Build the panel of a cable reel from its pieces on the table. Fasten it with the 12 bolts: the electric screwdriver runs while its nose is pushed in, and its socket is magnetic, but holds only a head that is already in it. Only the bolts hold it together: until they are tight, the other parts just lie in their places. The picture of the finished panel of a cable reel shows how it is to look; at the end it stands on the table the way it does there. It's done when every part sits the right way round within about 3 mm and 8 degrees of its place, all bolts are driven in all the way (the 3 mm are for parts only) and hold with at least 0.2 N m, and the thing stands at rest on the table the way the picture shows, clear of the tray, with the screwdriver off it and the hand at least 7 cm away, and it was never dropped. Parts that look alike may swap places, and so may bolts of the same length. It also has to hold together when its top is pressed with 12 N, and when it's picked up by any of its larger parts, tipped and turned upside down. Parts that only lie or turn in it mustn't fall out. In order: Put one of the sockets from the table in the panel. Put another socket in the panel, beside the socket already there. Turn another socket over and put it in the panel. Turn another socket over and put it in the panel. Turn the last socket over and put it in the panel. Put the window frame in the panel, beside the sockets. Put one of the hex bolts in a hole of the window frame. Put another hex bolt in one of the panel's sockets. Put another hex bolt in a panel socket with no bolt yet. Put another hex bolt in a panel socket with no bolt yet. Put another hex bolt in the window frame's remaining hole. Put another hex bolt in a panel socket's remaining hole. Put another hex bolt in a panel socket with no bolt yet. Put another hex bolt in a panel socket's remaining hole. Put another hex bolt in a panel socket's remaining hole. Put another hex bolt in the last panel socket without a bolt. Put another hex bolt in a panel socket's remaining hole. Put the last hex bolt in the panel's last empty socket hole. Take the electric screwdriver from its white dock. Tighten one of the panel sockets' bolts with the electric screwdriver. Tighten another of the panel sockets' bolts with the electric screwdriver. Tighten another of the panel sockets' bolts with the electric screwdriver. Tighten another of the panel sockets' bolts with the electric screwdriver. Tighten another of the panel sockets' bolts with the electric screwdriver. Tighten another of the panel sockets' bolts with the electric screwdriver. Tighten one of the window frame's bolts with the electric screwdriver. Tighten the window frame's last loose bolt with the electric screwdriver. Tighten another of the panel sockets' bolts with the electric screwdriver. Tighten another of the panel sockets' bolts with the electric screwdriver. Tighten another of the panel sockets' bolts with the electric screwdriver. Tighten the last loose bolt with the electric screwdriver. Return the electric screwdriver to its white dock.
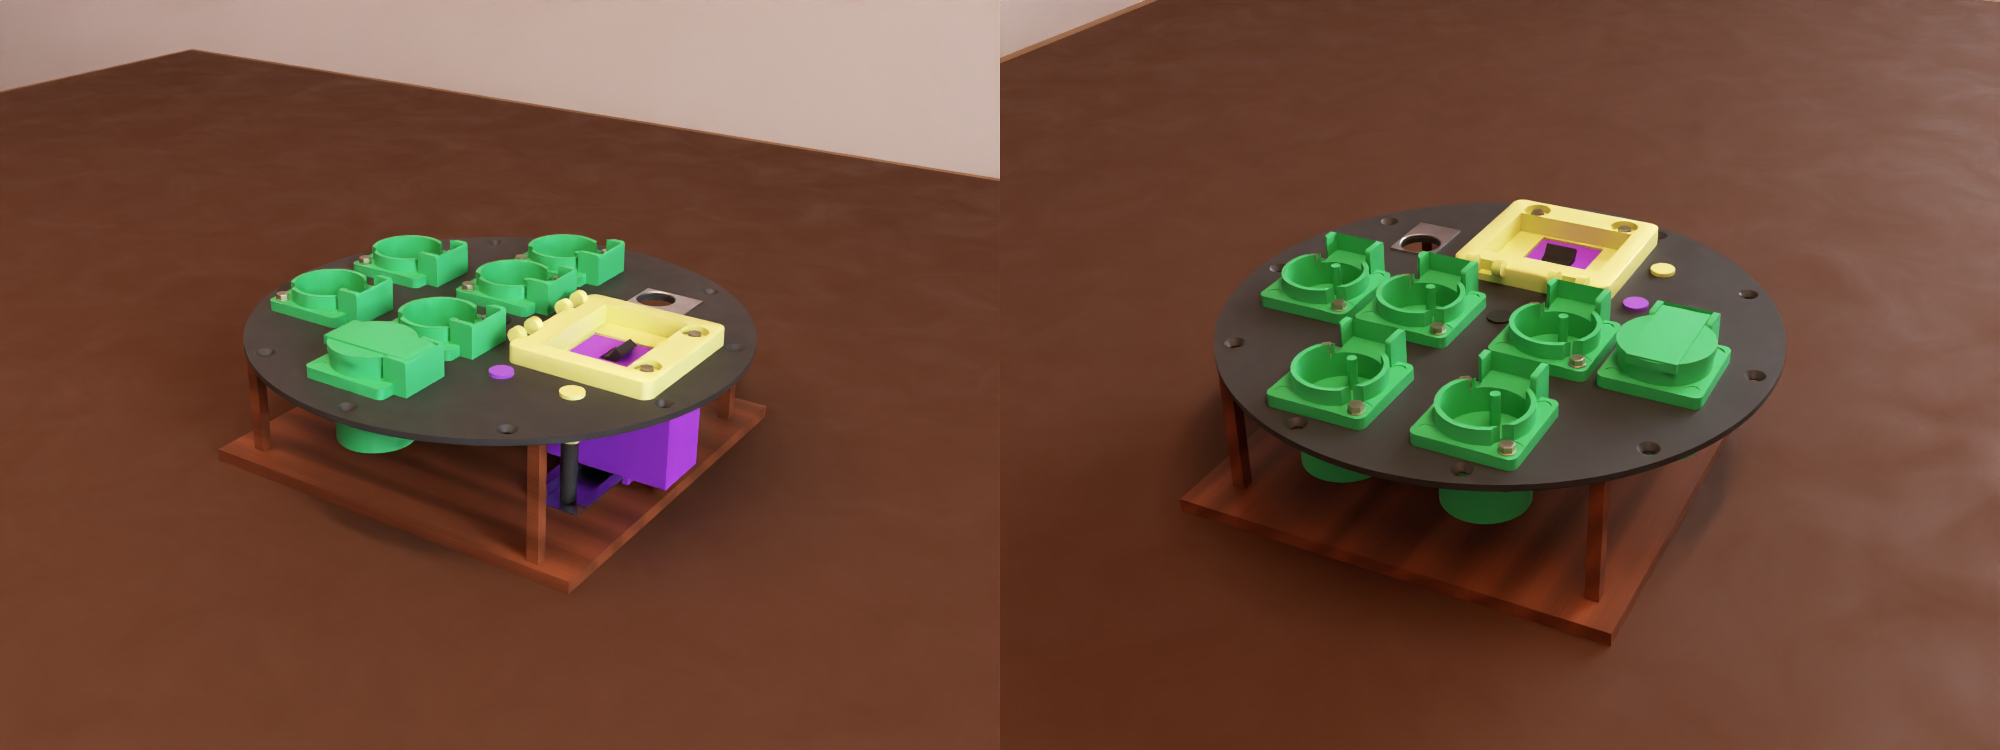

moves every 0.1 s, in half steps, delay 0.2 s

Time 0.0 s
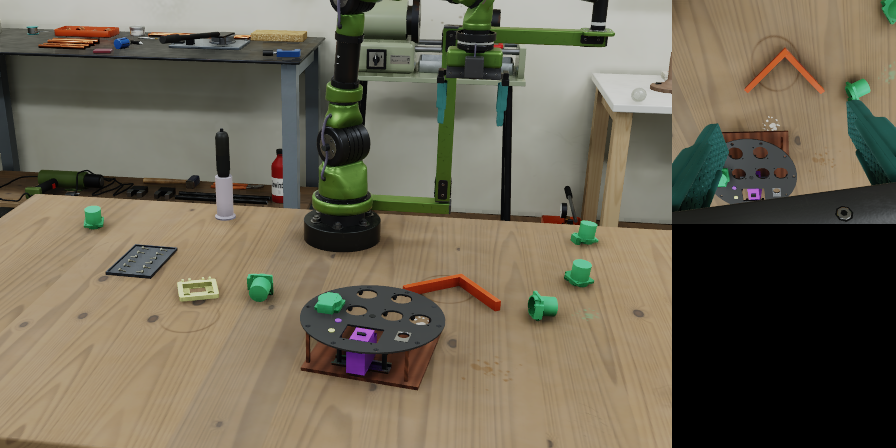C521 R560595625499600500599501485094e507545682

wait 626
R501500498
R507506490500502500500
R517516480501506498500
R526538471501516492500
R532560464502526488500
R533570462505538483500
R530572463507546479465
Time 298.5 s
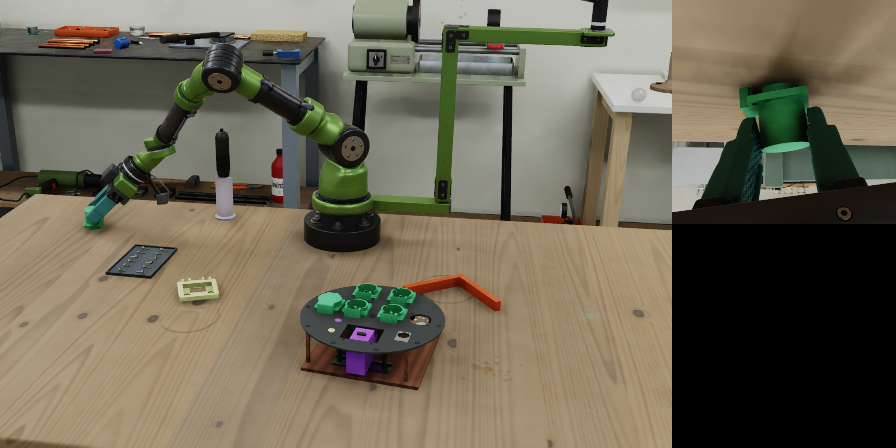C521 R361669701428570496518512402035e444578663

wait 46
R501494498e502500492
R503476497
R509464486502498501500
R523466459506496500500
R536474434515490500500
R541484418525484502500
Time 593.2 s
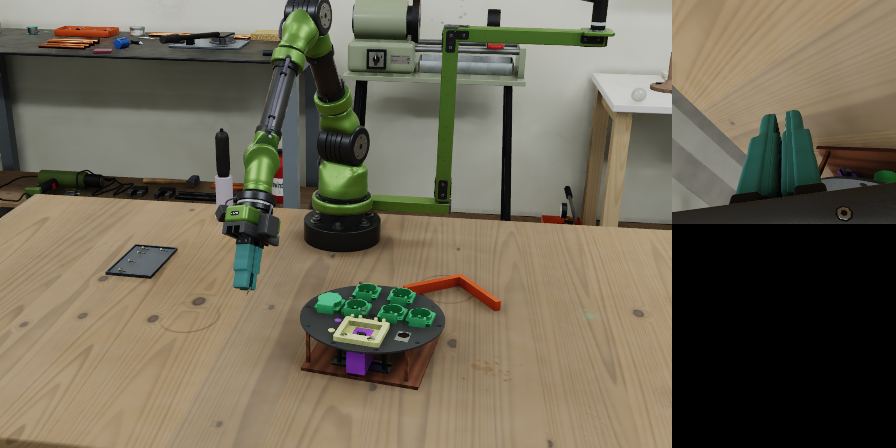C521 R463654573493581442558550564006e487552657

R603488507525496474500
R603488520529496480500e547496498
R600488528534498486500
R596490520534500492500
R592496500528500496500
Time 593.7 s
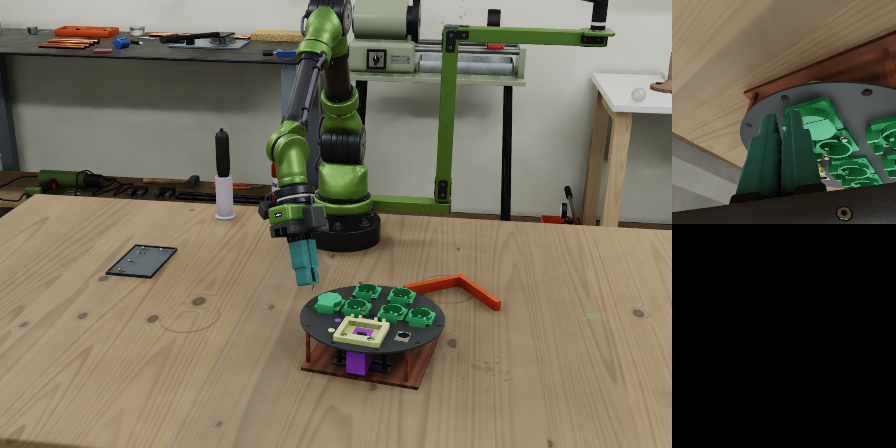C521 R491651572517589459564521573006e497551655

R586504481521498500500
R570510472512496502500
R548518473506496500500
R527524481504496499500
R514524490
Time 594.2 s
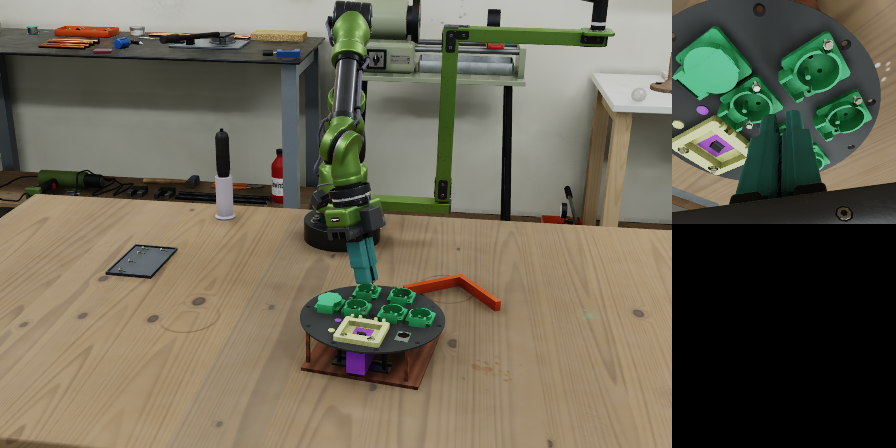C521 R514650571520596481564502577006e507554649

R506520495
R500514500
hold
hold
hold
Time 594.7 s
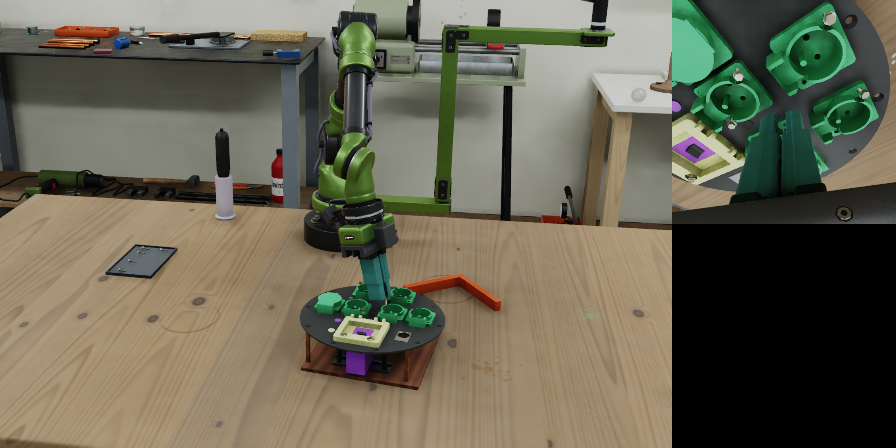C521 R518656569520596483563501578006e508558644

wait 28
R500502500
R500504500
hold
R500502500
R500502500
R500502500
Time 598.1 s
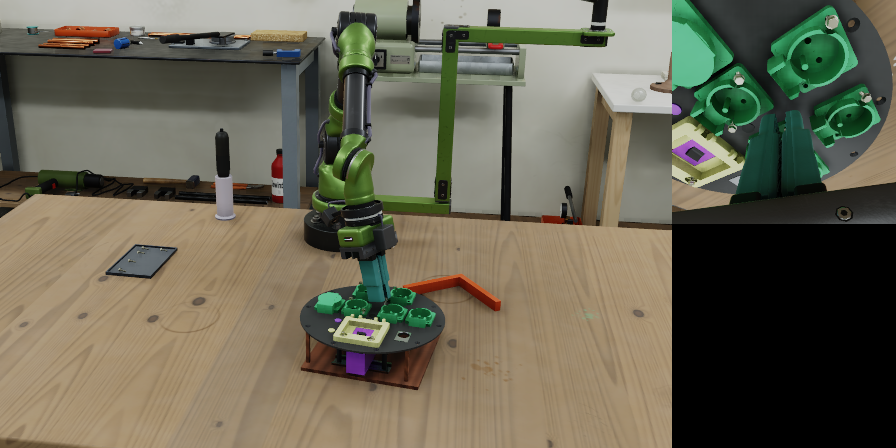C521 R518656569520596483562501578006e508558643

R500502500
R501502498
hold
hold
R501500503
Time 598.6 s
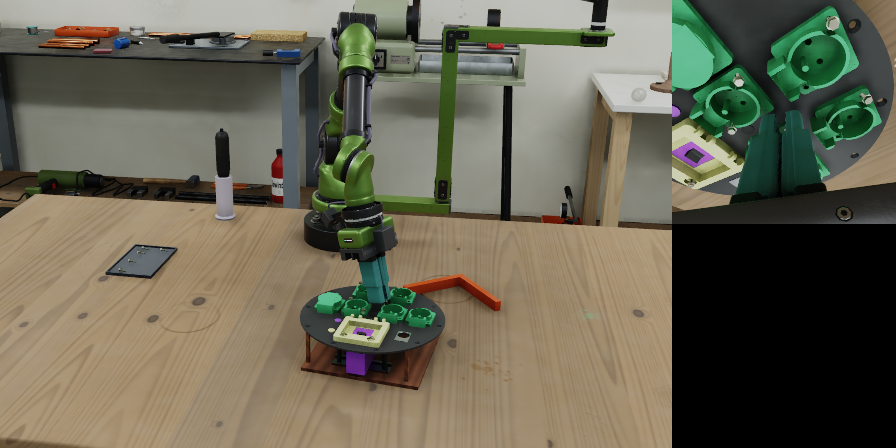C521 R518657569520596483562501578006e508558643

R499500502
R498500499
hold
R500502500
R502502501
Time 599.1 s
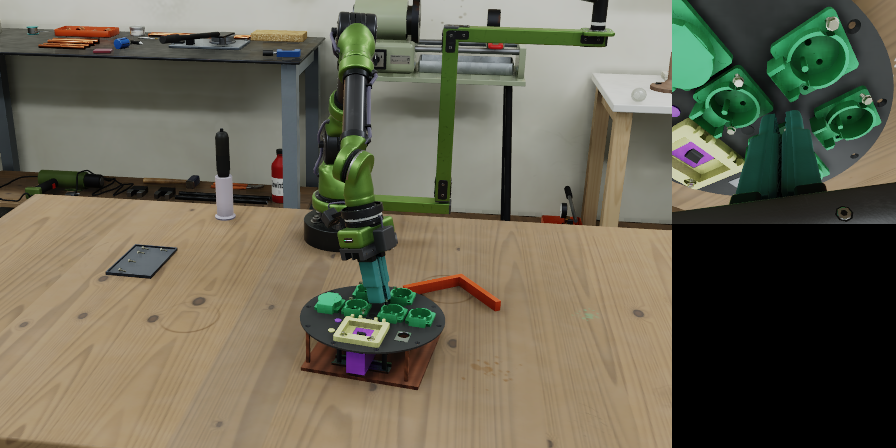C521 R518657569520596483562501578006e508558643

hold
hold
hold
hold
hold
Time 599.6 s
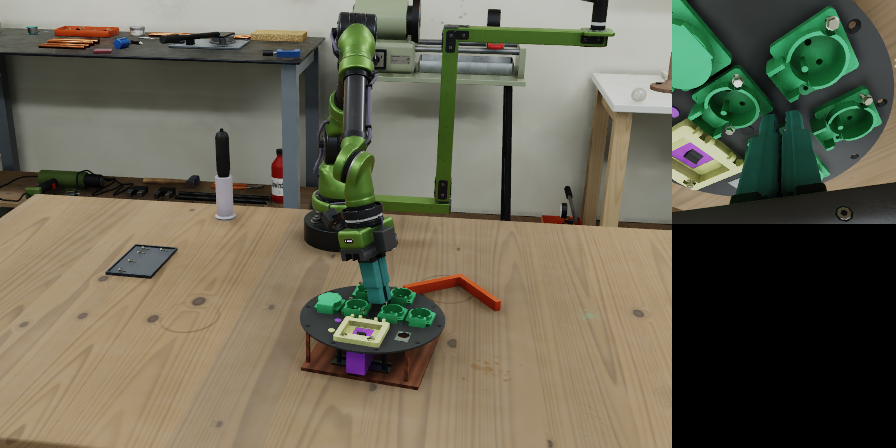C521 R518657569520596483562501578006e508558643

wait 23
R500502500
hold
R499502502
R498502499
R498502499
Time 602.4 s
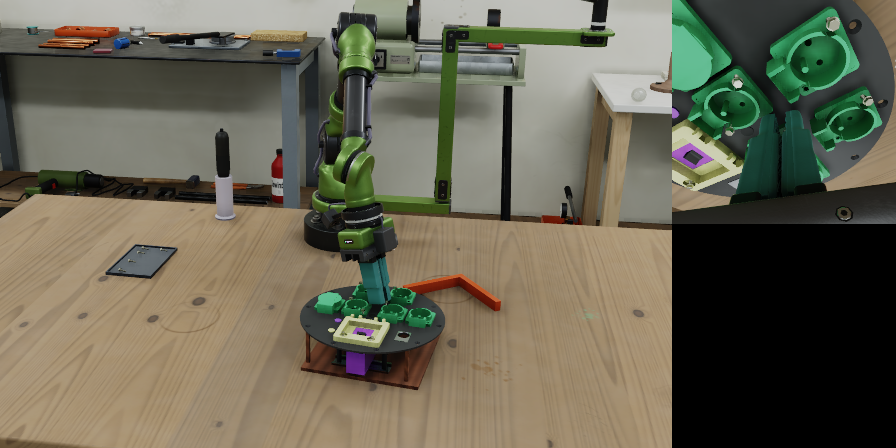C521 R518657569520596483562501578006e508558643

hold
R500500500500500500514
R500500500500500500504
hold
R500500500
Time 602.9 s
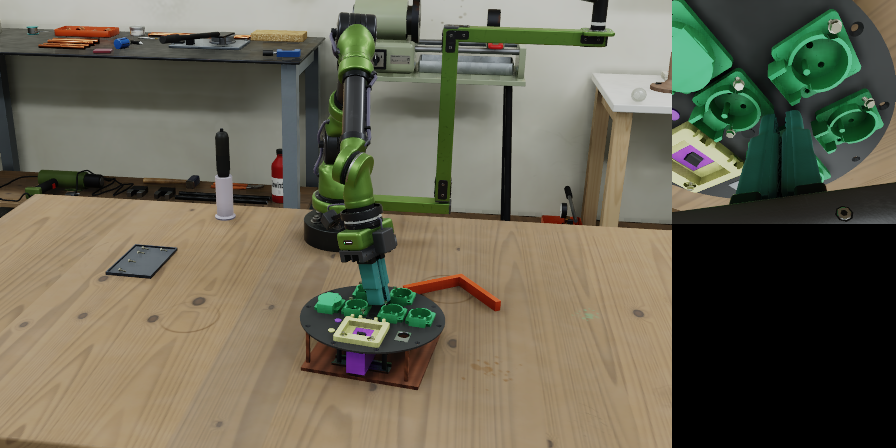C521 R518658569520596483562501578006e508558643

hold
hold
hold
hold
hold
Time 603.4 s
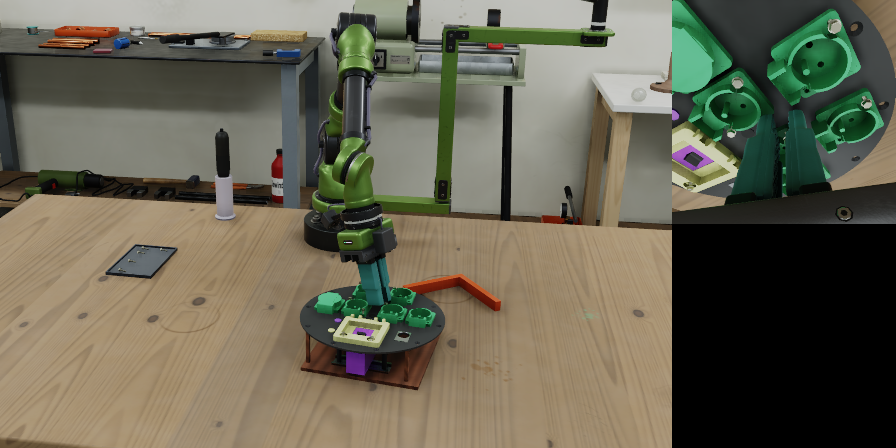C521 R518658569520596483562501578010e508558643

hold
hold
hold
hold
hold
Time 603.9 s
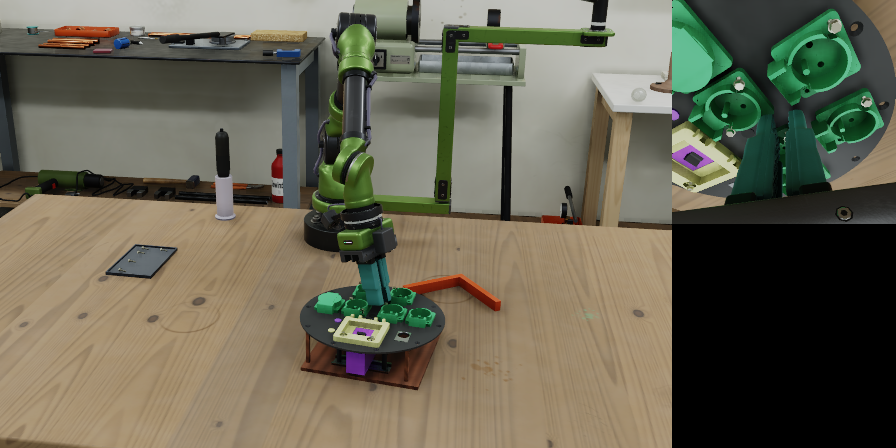C521 R518658569520596483562501578010e508558643

hold
hold
hold
hold
hold
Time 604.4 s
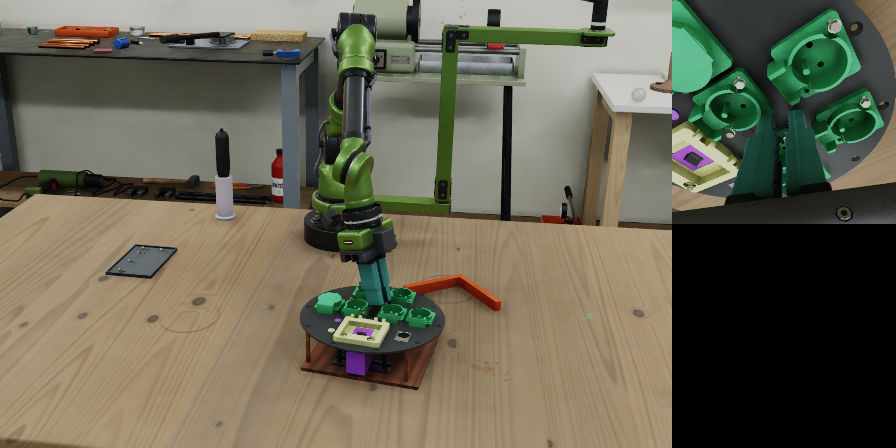C521 R518658569520596483562501578010e508558643

hold
hold
hold
hold
hold
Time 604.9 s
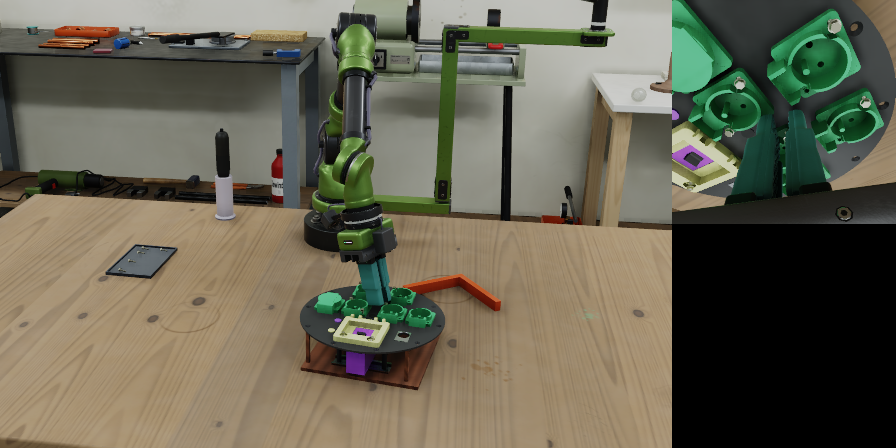C521 R518658569520596483562501578010e508558643

hold
hold
hold
hold
hold
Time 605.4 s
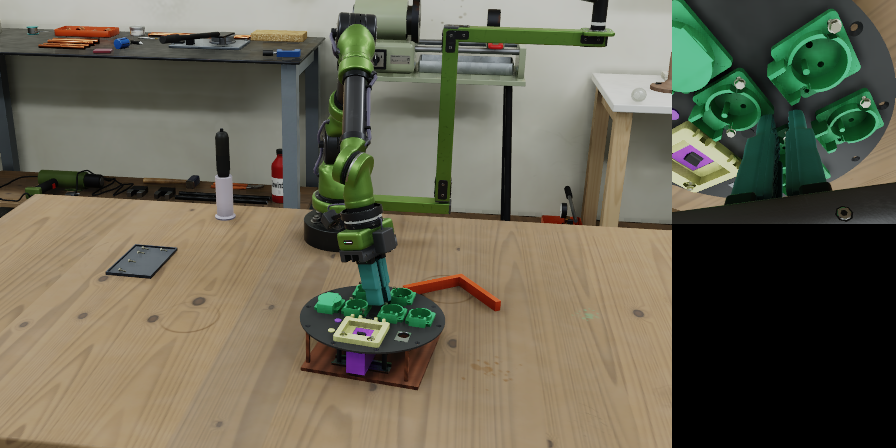C521 R518658569520596483562501578010e508558643

hold
hold
hold
hold
hold
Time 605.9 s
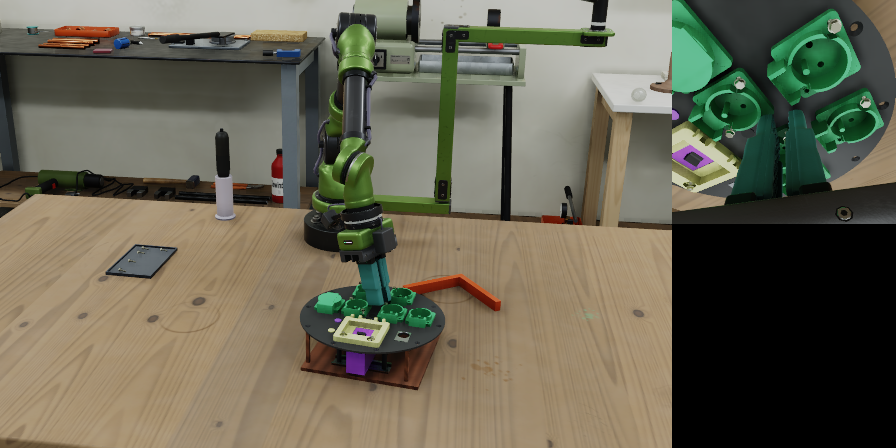C521 R518658569520596483562501578010e508558643

hold
hold
hold
hold
hold
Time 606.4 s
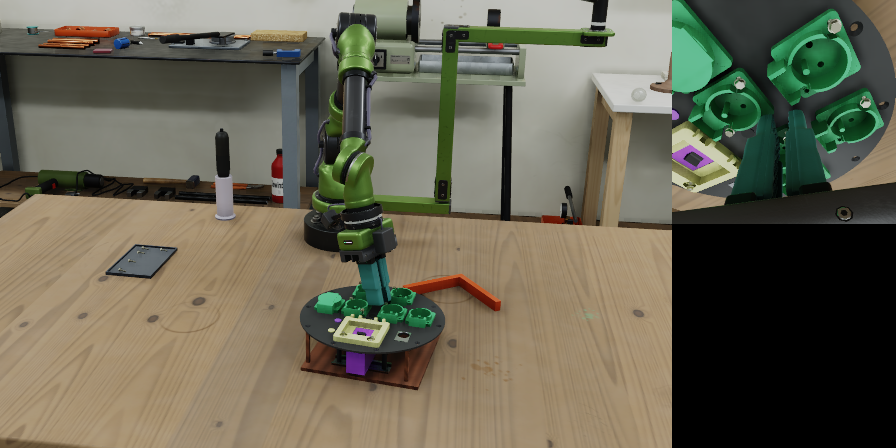C521 R518658569520596483562501578010e508558643

hold
hold
hold
hold
hold
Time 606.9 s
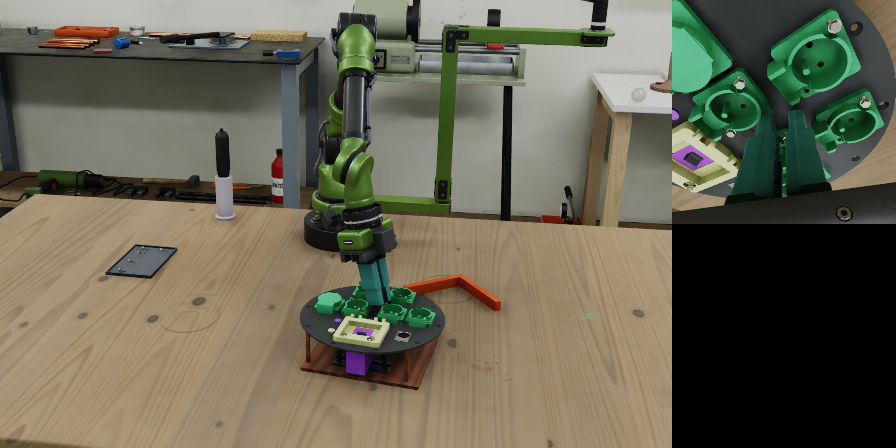C521 R518658569520596483562501578010e508558643

hold
hold
hold
hold
hold
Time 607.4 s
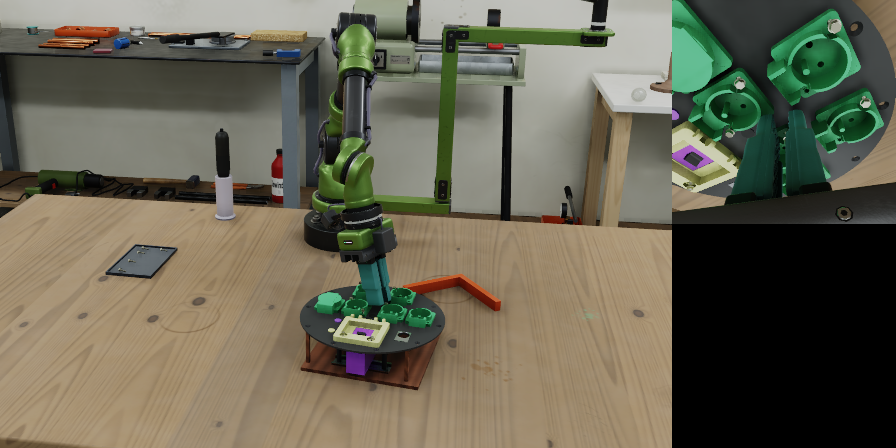C521 R518658569520596483562501578010e508558643

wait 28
R500496500
R497482501
R491466503
R463466518
R433476533501498503500
R415490544501494504500
R409502549501492509500
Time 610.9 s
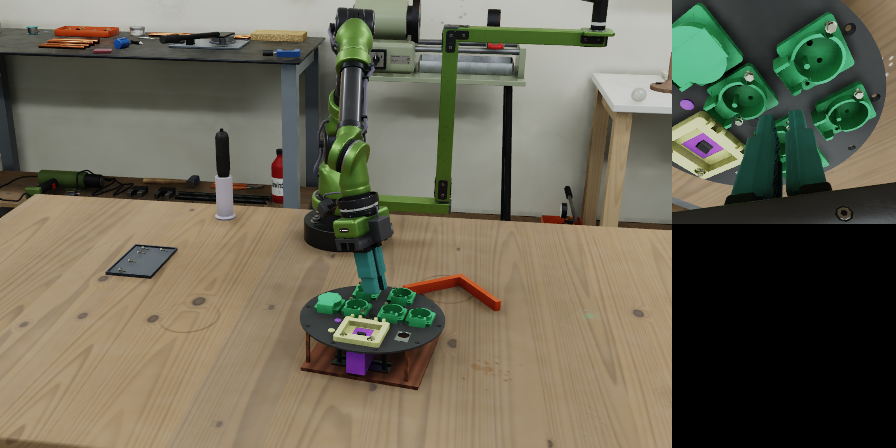C521 R514652570520596483563501578010e506556646

R408508551503490511500
R407510548502486513500
R405510548504486514500
R405510548504486514500
R404514551504486514500
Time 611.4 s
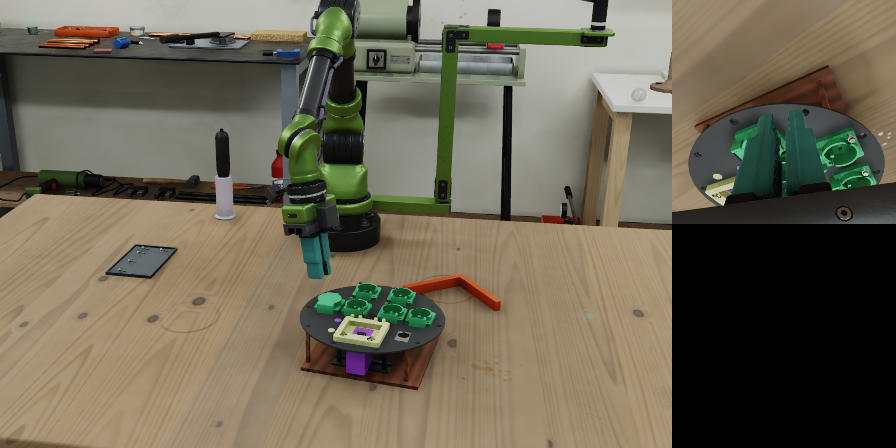C521 R490652583514598485555505583010e499552654

R403516553504486514500
R405516556504488514500
R407514556504488514500
R409512557507486513500
R410512560507486513500
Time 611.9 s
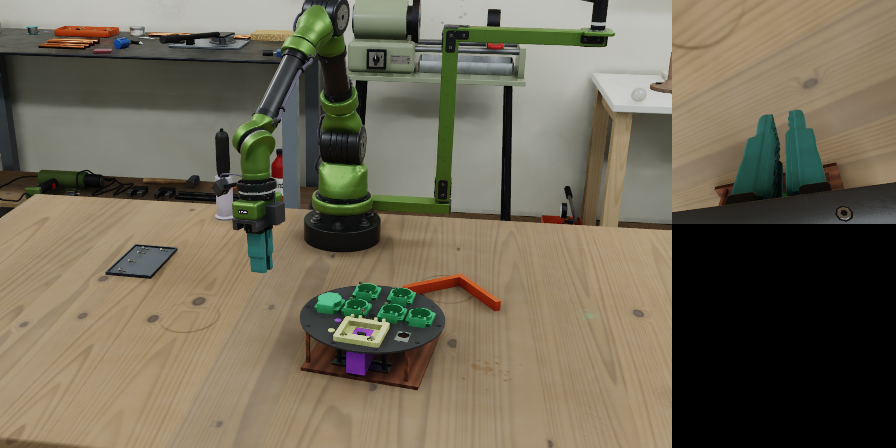C521 R464656597503599490543508590010e493551656

R411512562506486514500e483502501
R412512565506486514500
R414512565507486513500
R414514567507488513500
R416514568507486513500
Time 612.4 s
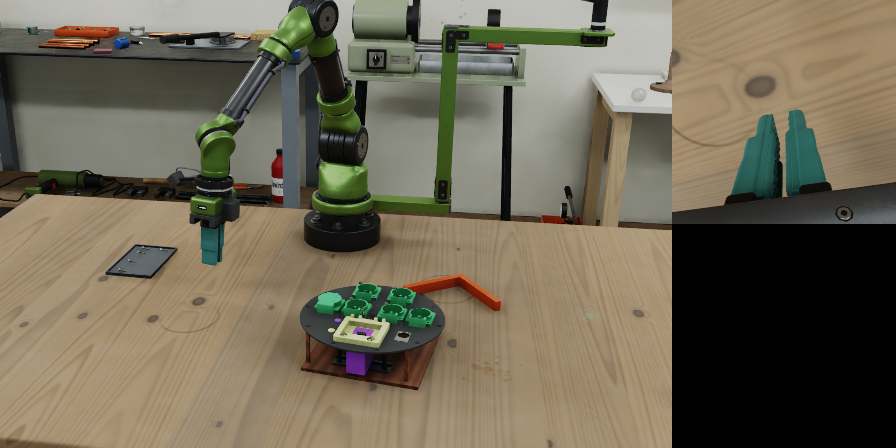C521 R439659614492600495530507595010e487552658

R418514568507486513500
R420512567508488513500
R420512567509488511500
R420514567506490508500
R423518566504492508500
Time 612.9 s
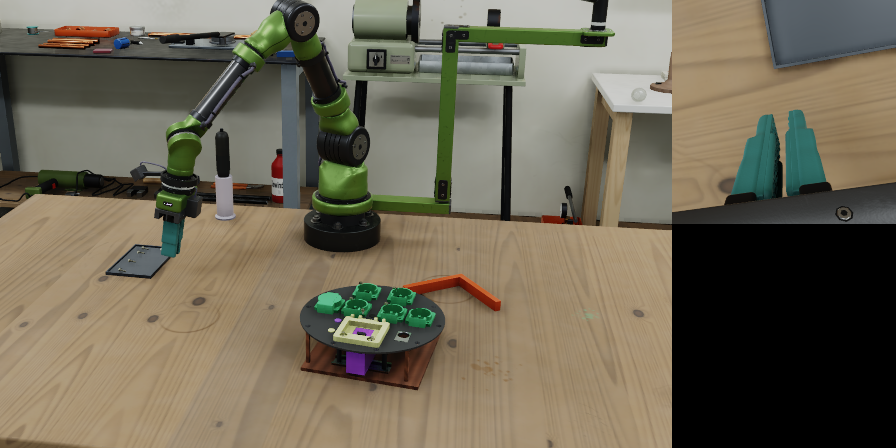C521 R417663633482598500517504598010e478554659

R432522556505494506500e450518518
R444522543
R464524528501498503500e464516516
R483524514
R494516505
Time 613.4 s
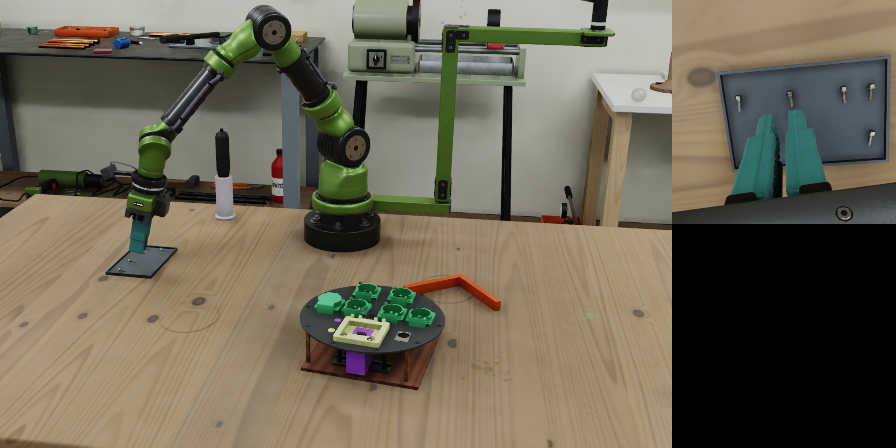C521 R397668648477597503510500599010e465559662

hold
R500500500
hold
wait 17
R497500501
R491500501
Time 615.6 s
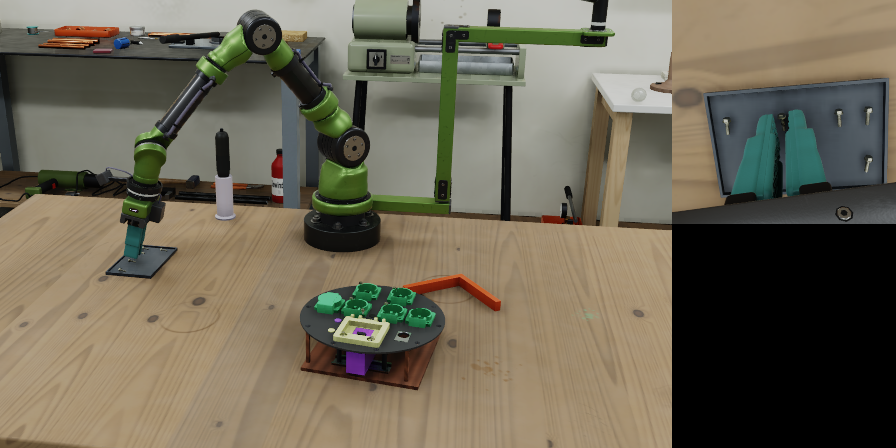C521 R395671650476597502510500600010e462560663

R483502501
R483504501
R485506501
R489508501
R492508499
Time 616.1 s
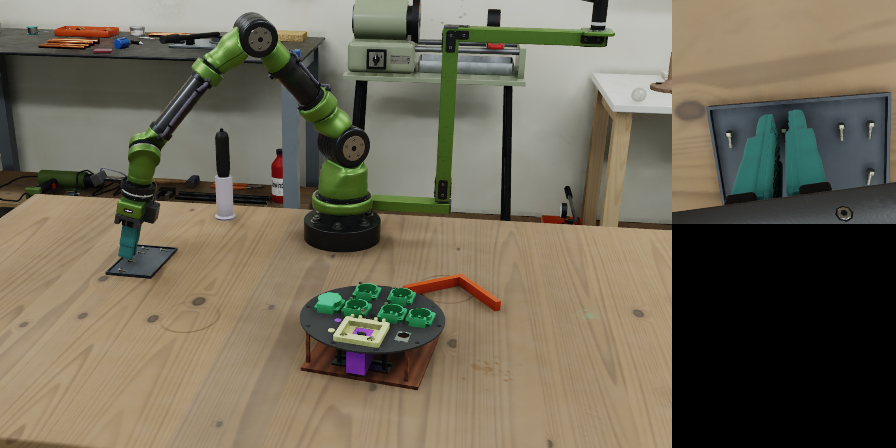C521 R392672650476597503510500600010e460562663

R496508499
R498508499
R500508500
hold
hold
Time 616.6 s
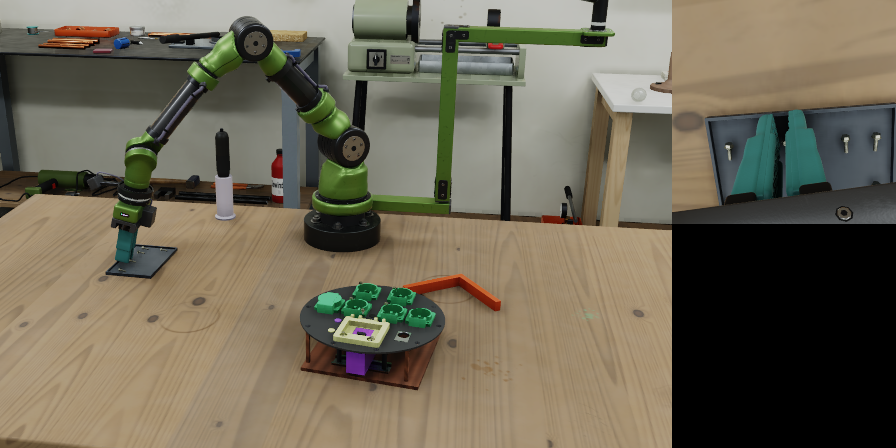C521 R390674650476597503510500600010e458564663

R500502500500500500497
hold
R500500500
R500500500500500500504
hold
R500500500500500500507
hold
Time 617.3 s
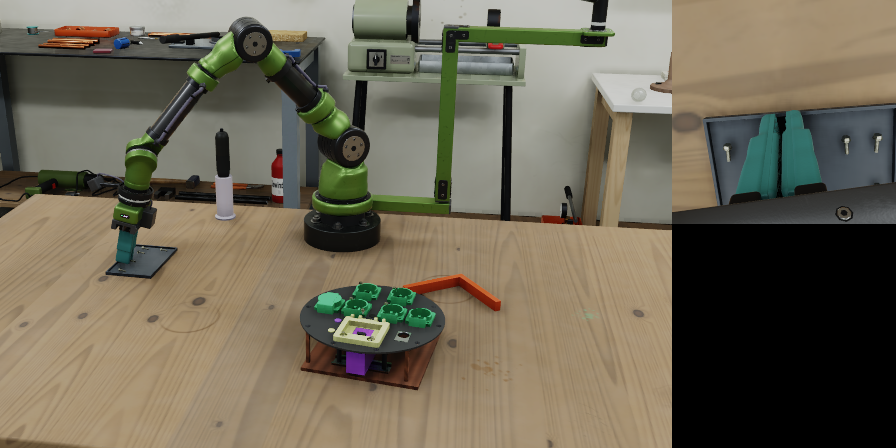C521 R391675650476597502510500600006e458564663

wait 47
R500490500
R500472500499500502500
R501448498496500507500
R501426498491500514500
R497412491486498523500
R493408475482494530500
R494416454481490534500
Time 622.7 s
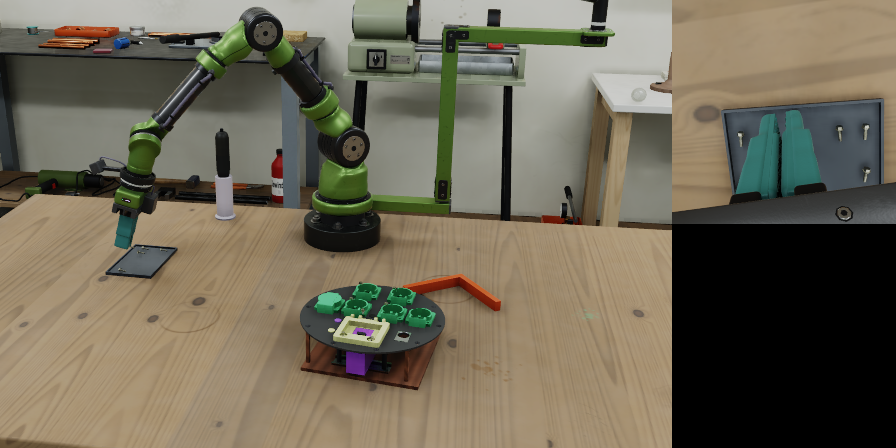C521 R391664650471596499509504599006e464558666

R498430432479486533500
R501446416480482531500
R502460408481482527500
R505474399482480524500
R506480395483480522500
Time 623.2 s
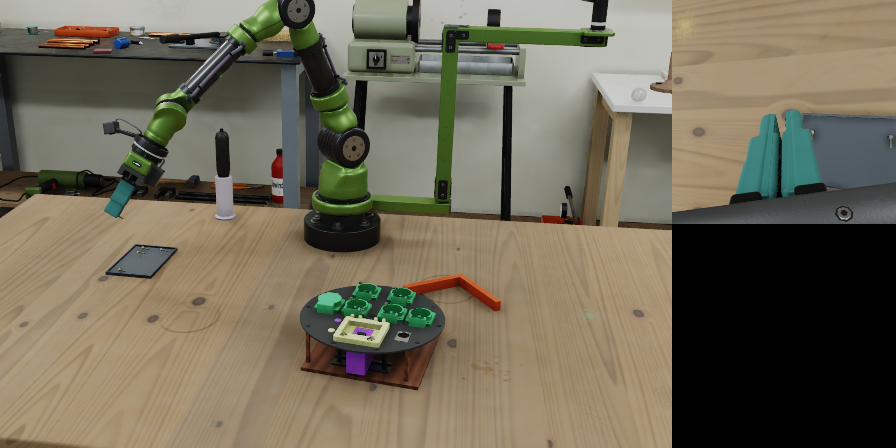C521 R390643636445581478495523597006e478550673

R508486396483482522500
R513490393485482522500
R519492395485484520500
R522492396483484520500
R529494400483486520500
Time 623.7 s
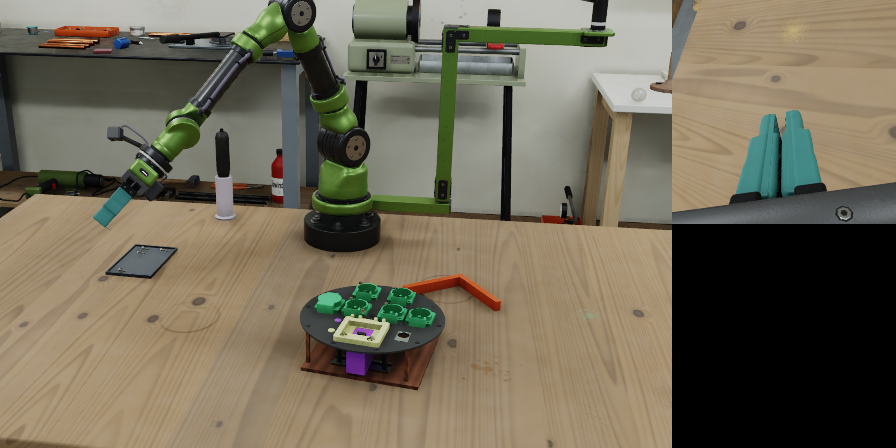C521 R392638608436563456472534590006e477552666

R537496403485488522500
R547498406484488524500
R554498410484490524500
R560498416486492523500
R569498421488494525500
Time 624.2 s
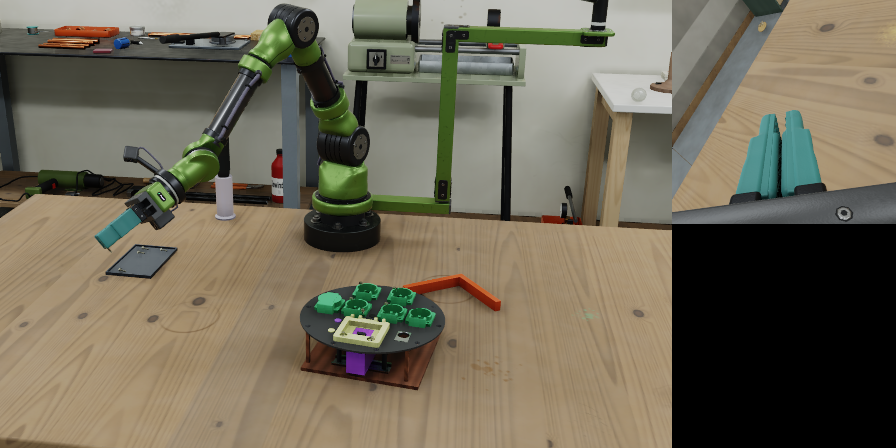C521 R401637580432542440454539579006e479557652

R577500430490496526500
R583500438492498527500
R588500448492502525500
R592498460495504523500
R596498474497506522500
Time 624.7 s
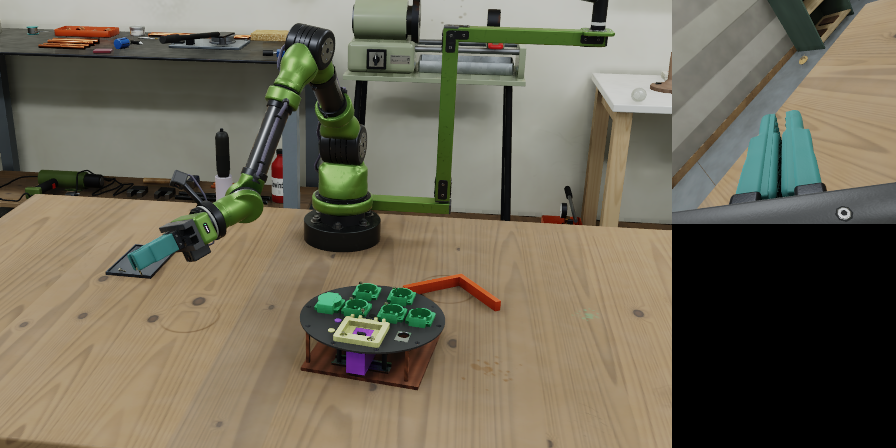C521 R420637560429519433441535572006e488564637

R599498485500508521500e555518478
R602500497502510520500
R603500507503512516500
R603502518507514513500
R600502528507514511500e549502505
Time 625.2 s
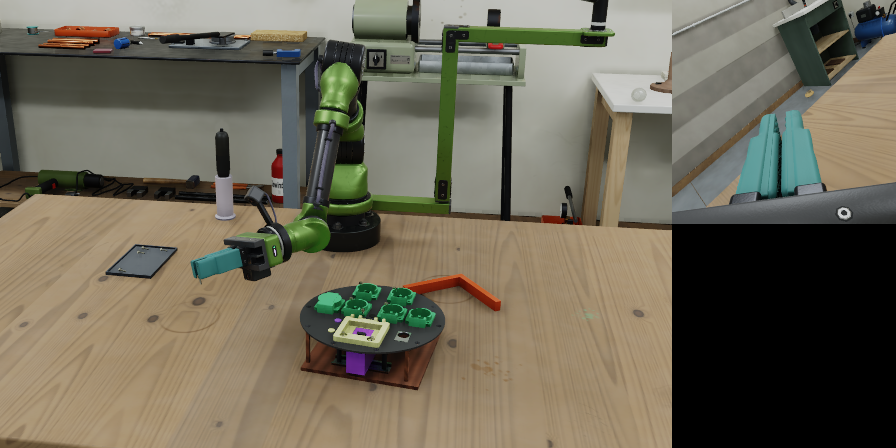C521 R447636553423502437439524575006e504569630

R594500540508514507500
R588498553511514506500
R586498561511512504500
R581498563512512502500
R581500561512510502500
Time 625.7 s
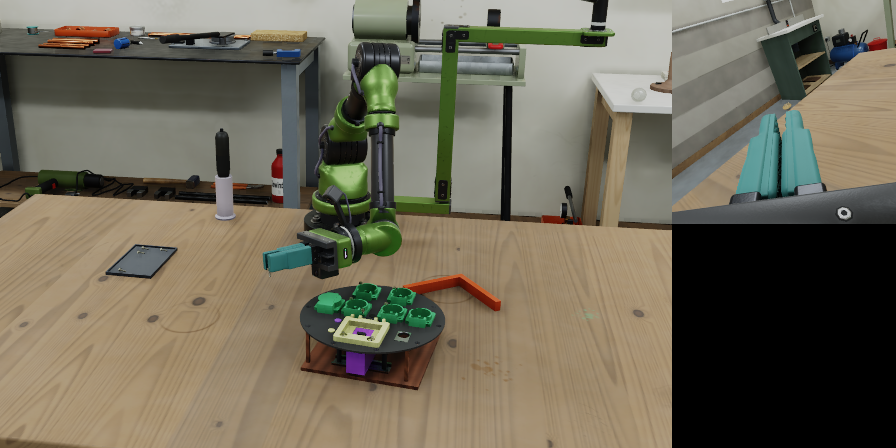C521 R474636563416499446447513584006e519569632

R586502559510510501500
R591508545506506500500
R596516522505500497500
R590528501504496499500
R571540489506492502500
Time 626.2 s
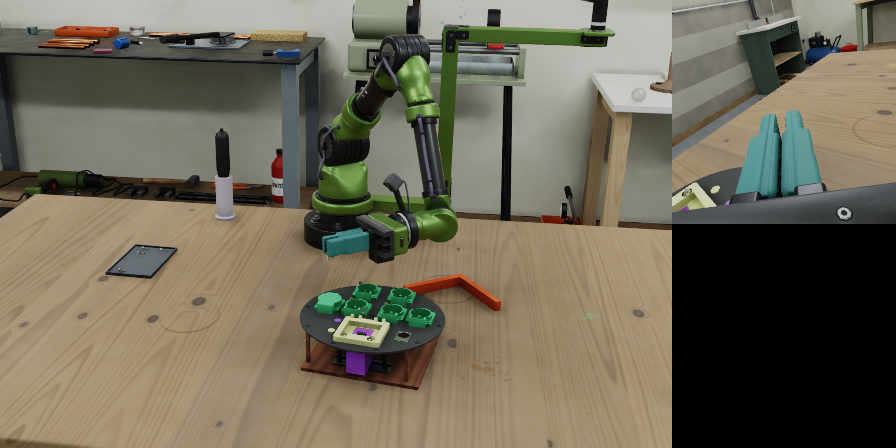C521 R497637578412502453453503588006e531567639

R548546486505492504500
R526546489506492506500
R513538493
R503524497502498501500
R500516500
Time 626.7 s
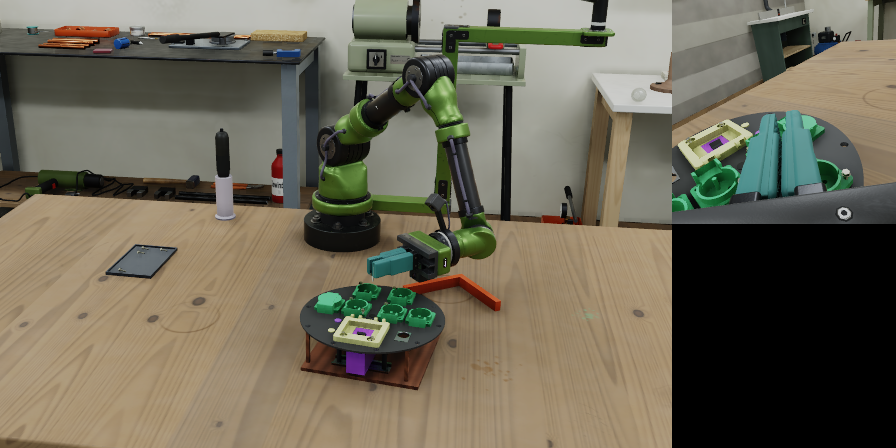C521 R514647577414503449449497586006e541577636

R498514499
R498510499
hold
R500500500
hold
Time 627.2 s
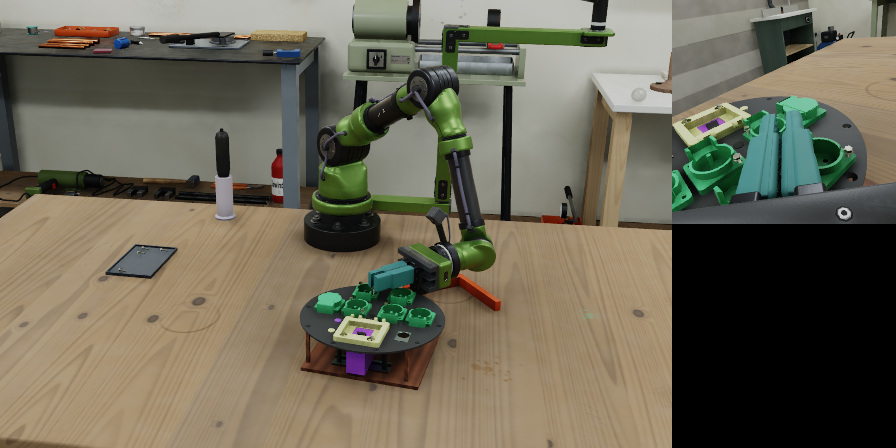C521 R515652576415503448448496585006e543580634

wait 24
R500502500
hold
R500502500
R500502500
R500504500
hold
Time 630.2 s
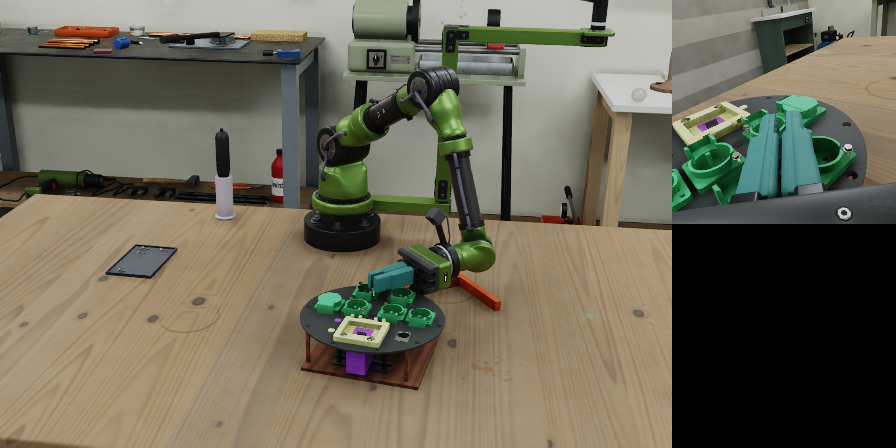C521 R515652576415503448448496585006e543581634

R500502500
hold
R499502502
R501502503
R500502500
hold
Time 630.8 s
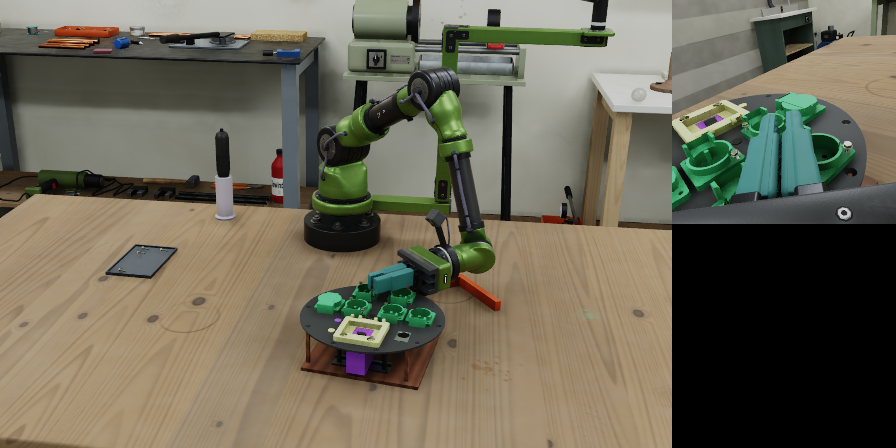C521 R515653577415503448448497585006e543581634

hold
R501500498
hold
R500500500
hold
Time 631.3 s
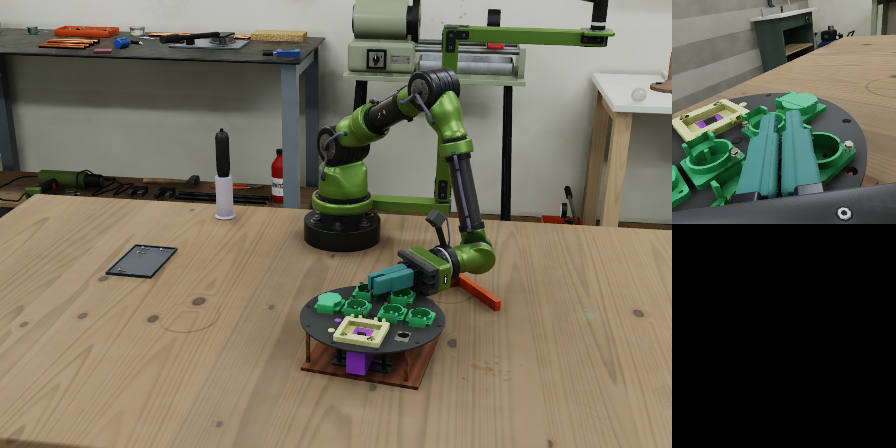C521 R515653576415503448448496585006e543581634

hold
hold
hold
hold
hold
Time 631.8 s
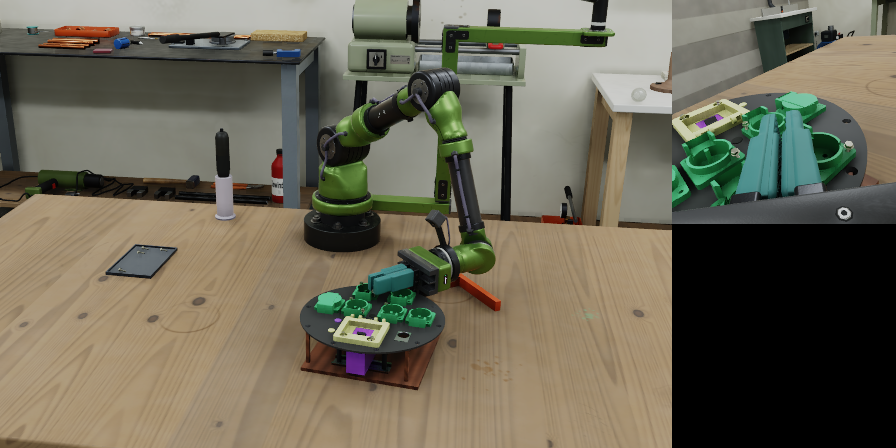C521 R515653576415503448448496585006e543581634

hold
hold
hold
hold
hold
hold
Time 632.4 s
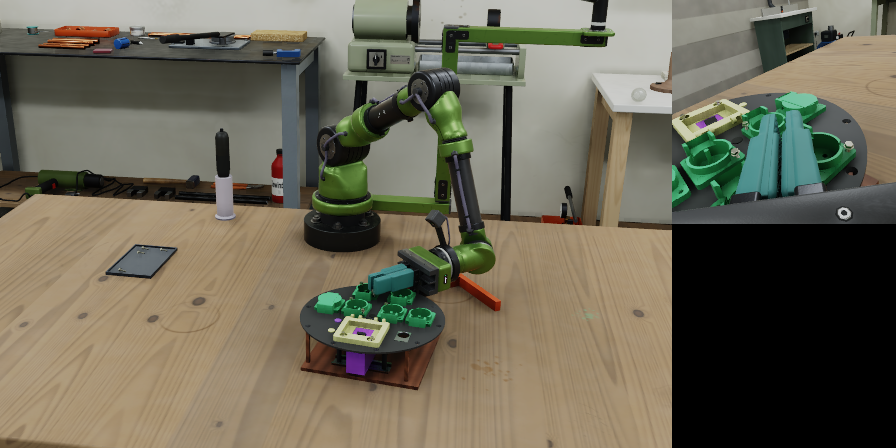C521 R515653576415503448448496585006e543581634

hold
hold
hold
hold
hold
hold
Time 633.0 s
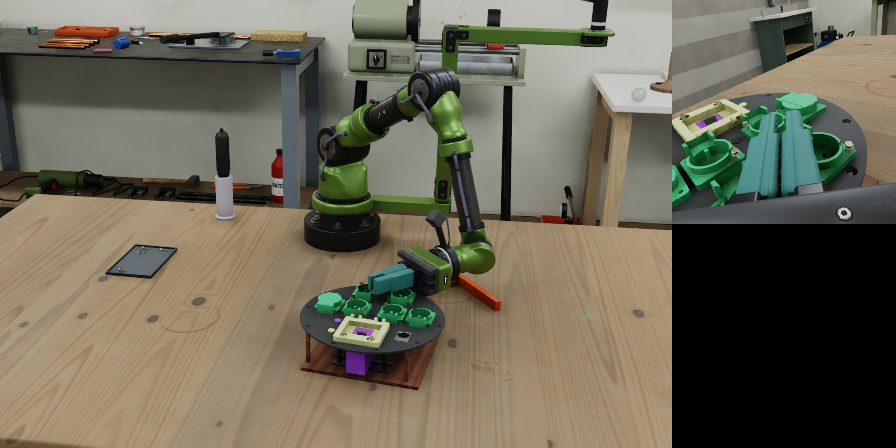C521 R515653576415503448448496585006e543581634

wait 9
R500502500
hold
R499502502
hold
hold
hold
R500500500500500500514
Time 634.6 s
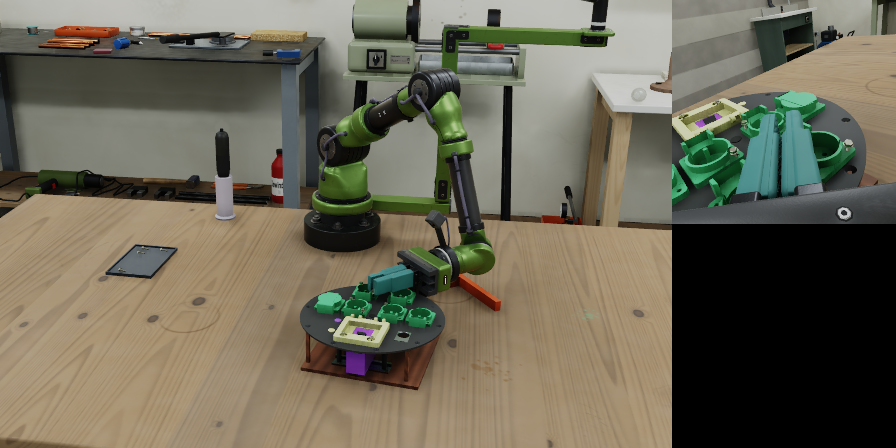C521 R515653577415503448448497585006e544582634

R500500500500500500504
hold
hold
hold
hold
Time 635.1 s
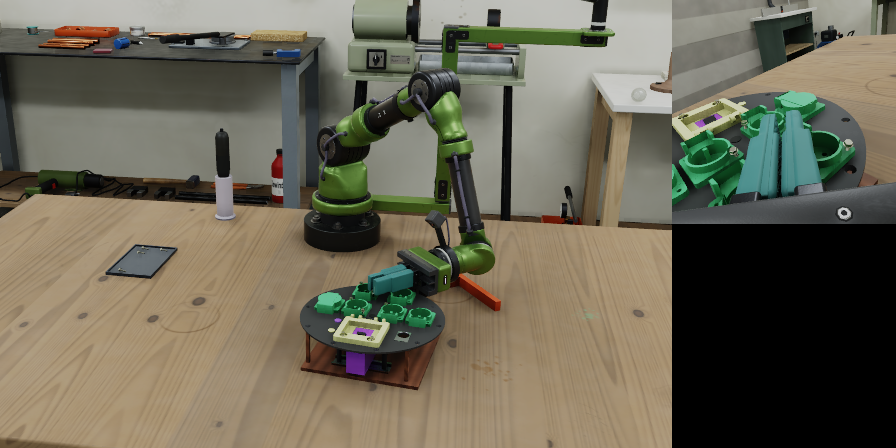C521 R514653577415503448448497585011e543582634

hold
hold
hold
hold
hold
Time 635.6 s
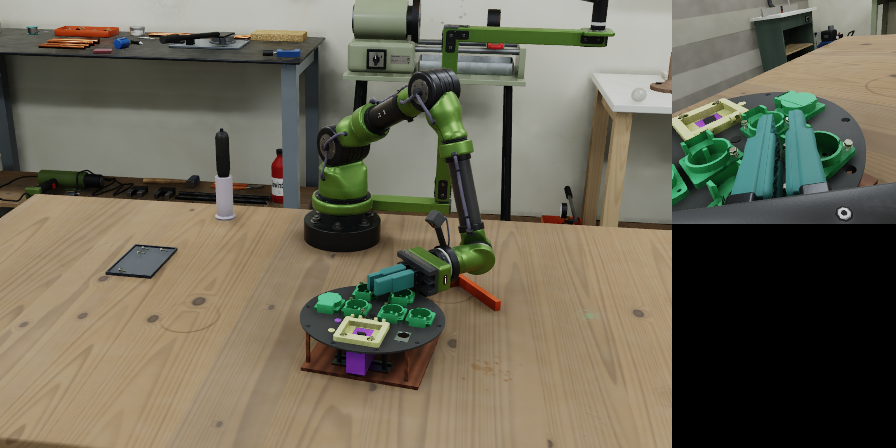C521 R514653577415503448448497585010e543582634

hold
hold
hold
hold
hold
